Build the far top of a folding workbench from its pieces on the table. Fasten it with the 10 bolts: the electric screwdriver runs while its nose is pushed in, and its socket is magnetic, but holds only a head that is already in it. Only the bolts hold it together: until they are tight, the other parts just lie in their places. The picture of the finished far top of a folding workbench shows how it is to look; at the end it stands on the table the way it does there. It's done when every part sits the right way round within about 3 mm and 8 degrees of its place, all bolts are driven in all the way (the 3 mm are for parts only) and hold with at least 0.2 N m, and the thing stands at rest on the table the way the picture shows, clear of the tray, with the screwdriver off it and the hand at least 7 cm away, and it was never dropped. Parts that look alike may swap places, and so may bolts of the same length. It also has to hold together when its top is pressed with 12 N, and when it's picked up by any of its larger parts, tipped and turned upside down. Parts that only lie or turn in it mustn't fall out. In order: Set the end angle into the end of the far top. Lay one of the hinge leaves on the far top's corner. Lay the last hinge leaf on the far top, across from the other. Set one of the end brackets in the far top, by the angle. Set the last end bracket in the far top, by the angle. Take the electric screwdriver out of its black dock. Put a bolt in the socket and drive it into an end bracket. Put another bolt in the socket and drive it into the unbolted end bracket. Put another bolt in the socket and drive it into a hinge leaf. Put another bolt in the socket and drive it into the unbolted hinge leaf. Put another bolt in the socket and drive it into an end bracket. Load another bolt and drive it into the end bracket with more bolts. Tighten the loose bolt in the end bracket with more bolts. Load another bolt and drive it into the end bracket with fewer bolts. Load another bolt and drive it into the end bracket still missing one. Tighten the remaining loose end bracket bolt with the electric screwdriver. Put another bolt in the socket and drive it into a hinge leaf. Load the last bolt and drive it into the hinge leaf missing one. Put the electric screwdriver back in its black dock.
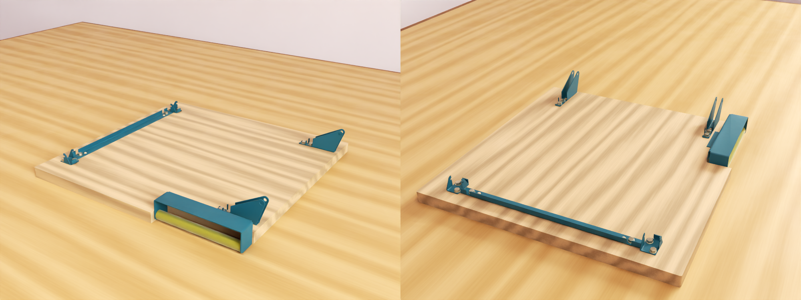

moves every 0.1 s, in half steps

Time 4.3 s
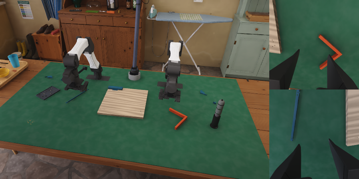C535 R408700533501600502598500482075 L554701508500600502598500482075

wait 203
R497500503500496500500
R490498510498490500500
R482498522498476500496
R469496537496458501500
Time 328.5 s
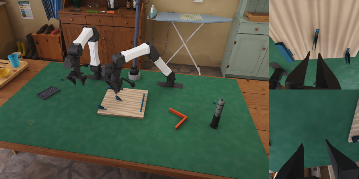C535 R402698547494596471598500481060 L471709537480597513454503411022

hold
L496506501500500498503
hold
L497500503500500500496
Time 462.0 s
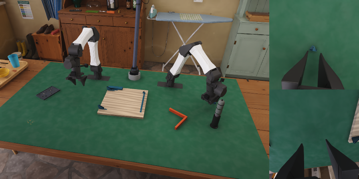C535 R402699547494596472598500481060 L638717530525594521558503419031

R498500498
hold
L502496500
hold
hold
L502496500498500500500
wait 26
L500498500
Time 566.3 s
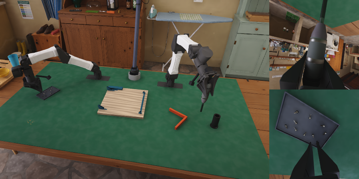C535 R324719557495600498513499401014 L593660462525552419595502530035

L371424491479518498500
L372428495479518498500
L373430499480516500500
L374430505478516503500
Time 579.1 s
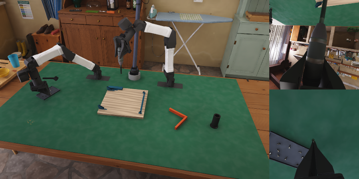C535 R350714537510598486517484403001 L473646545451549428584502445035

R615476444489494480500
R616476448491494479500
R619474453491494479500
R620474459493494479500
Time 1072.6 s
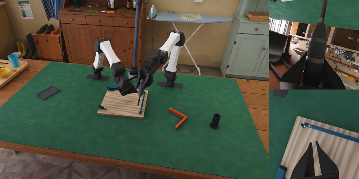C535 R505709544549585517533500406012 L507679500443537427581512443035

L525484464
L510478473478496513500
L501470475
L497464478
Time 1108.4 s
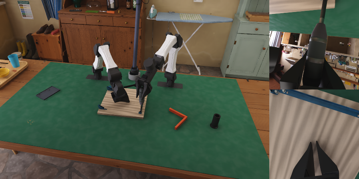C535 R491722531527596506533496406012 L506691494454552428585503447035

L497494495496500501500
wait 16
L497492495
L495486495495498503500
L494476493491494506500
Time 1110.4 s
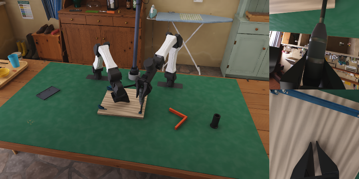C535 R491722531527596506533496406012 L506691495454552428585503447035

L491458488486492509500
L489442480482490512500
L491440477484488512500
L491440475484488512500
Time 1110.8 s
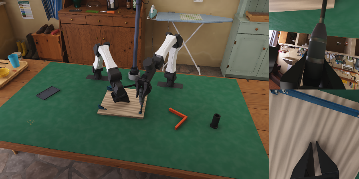C535 R491722531527596506533496406012 L507691494458552426588503452035

L491432477482490512500
L491424479
L489420480
L489416480
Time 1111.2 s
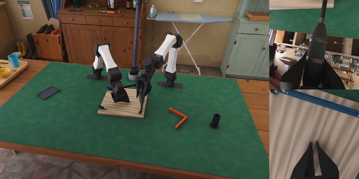C535 R491722531527596506533496406012 L507689494461552424589503455035

L493414479
L495418479
L493426479482498512500
hold
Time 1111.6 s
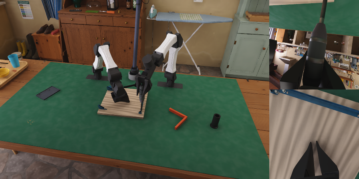C535 R491722531527596506533496406012 L508685494461552424590503456035

hold
hold
hold
hold
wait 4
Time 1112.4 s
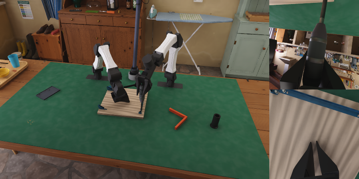C535 R491722531527596506533496406012 L508685494461552424590503456035

hold
hold
hold
hold
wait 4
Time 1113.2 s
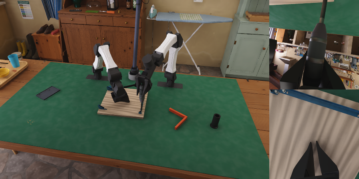C535 R491722531527596506533496406012 L508685494461552424590503456035

hold
hold
hold
hold
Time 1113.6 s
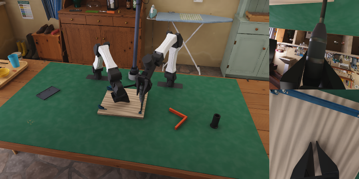C535 R491722531527596506533496406012 L508685494461552424590503456035

hold
hold
hold
hold
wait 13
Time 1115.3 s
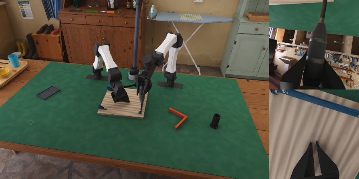C535 R491722531527596506533496406012 L508685494461552424590503456035

hold
hold
hold
hold
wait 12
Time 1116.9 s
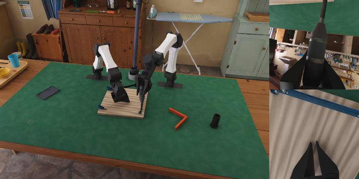C535 R491722531527596506533496406012 L508685493461552424590503456035

hold
hold
hold
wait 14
R478544513507502515500 L492436481
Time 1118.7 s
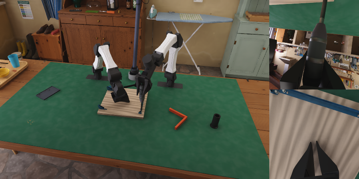C535 R491722531527596506533496406012 L508685494461552424590503456035

R492526510506502509500 L490426482
R499508504503502503500 L489412486482500512500
R504494501500500500500 L489388494
R506484499500500498500 L493370508482502512500
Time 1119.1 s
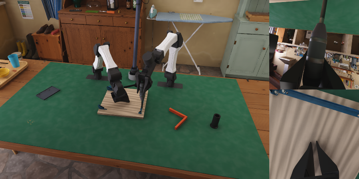C535 R491721532528596506533497406012 L508680495461552424590502455035

R506474499 L500358529
R501462496498500498500 L508356547485502514500
R491448488496502499500 L518362562487504513500
R475440481496506501500 L521368569488504511500
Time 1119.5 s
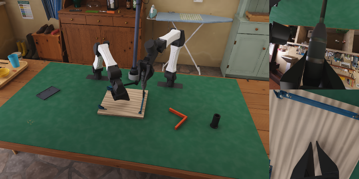C535 R491715531528596506532497405012 L511665505459553426588503453035

R449448464497514503500 L526376572488504511500
R423462449497520503500 L513388569488504511500
R403474441497526505500 L491404559490502510500
R393480442497528505500 L455416549492502510500
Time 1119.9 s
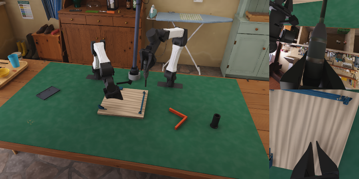C535 R477710522526597501520496402012 L513654518458555428587503451035

R388482447495528505500 L421424540490502510500
R385482450495528505500 L393430536488502513500
R380480455497528505500 L383438538
R377478461497528507500 L381444545489502515500
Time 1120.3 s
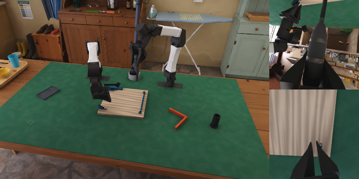C535 R457708514523597496504495400012 L497650526457556429586502449035

R374478468497528507500 L384446552489502515500
R372482475499530506500 L388448557487502517500
R371484483499530506500 L395450564487502517500
R371482491499530506500 L409452563487502517500
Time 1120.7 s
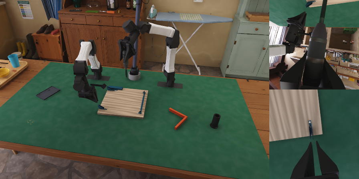C535 R435706510518598492486495401012 L480648537455553429585501447035

R373482499499528506500 L432454552
R374482505499528504500 L452458535492500518500
R373482511499530506500
R375484517499530506500
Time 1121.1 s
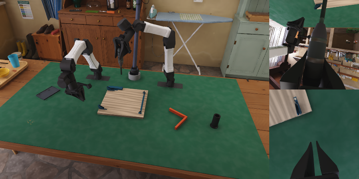C535 R414704511513599490469494405012 L473647544453552429584501445035

R376486523501530506500 L491458496493496516500
R375492529501530506500 L492458493
R377498535501528506500
R380504541501528506500
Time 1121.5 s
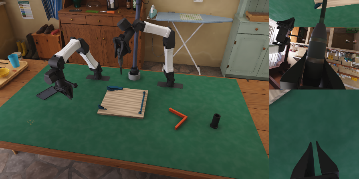C535 R392703516508599489453494412012 L473647544453552429584501445035

R382506550503530505500
R386510558503530505500
R389510563503530505500
R390510567503530505500
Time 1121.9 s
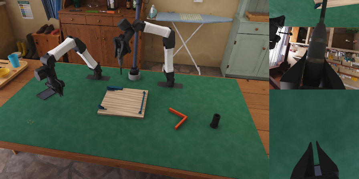C535 R372705525503599490439494421012 L473647544453552429584501445035

R393510573503530505500
R399508580503530503500
R402508585503530503500
R409508590505530503500
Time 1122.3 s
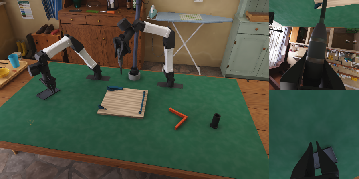C535 R355708539500600492425494434012 L473647544453552429584501445035

R414508593505530505500
R417506598505530505500
R422506603505530505500
R431508605505530503500
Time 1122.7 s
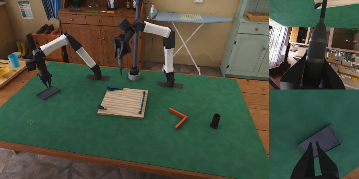C535 R341709555496600496415495448012 L473647544453552429584501445035

R441510603505528503500
R452518590505524503504
R467534567502516502500
R482544541502510500504
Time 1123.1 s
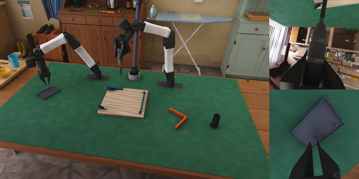C535 R333714569496600499409495459018 L473647544453552429584501445035

R491542523
R496534509
hold
hold
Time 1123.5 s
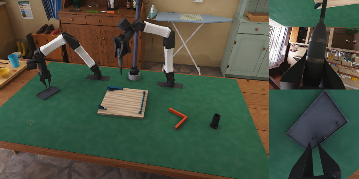C535 R332718570495600499408495460018 L473647544453552429584501445035

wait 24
R501510504
R501516504
R501522504
R501528504500498500500
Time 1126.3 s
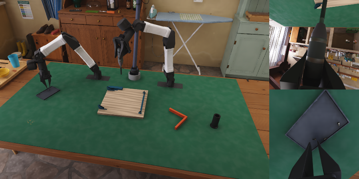C535 R332720571495600499408496460018 L473647544453552429584501445035

R500532502
R500530502
R501526504
R501518504
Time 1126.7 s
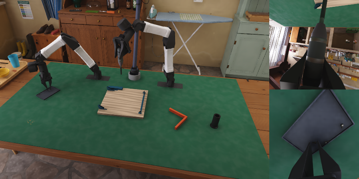C535 R332724571495600499409495460018 L473647544453552429584501445035

R500514502
hold
R500510502502500498482
hold
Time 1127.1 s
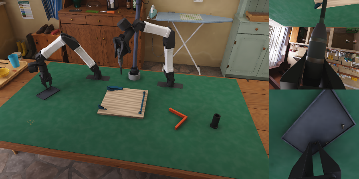C535 R332724570495600499409495459014 L473647544453552429584501445035

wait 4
R500506502
R502494498500496500500
R503484493500488500500
R507484492502466500500
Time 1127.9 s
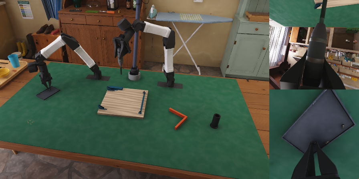C535 R333724570495600499410495457010 L473647544453552429584501445035

R510490492504444499500
R512496489504424499500
R514500491504414499500
R511502494504410501500
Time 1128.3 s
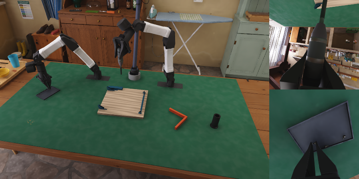C535 R335722569496600499433496426010 L473647544453552429584501445035

R510502498504408501500
R504502499504408501500
R500502500504408501500
R496504501504410499500
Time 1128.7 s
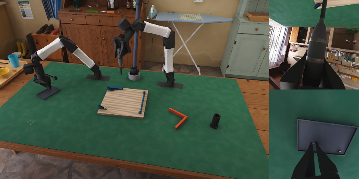C535 R336722568495600499482498402010 L473647544453552429584501445035

R496506501504418499500
R496512501504438499500
R498518500502460500500
R500518502502480500500
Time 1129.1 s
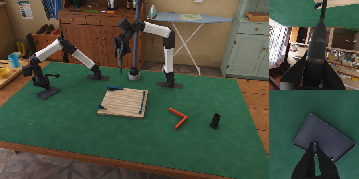C535 R335724569496600499521500402010 L473647544453552429584501445035

R500516500
R502512500
R502508500502498498514
R502508500502498498508
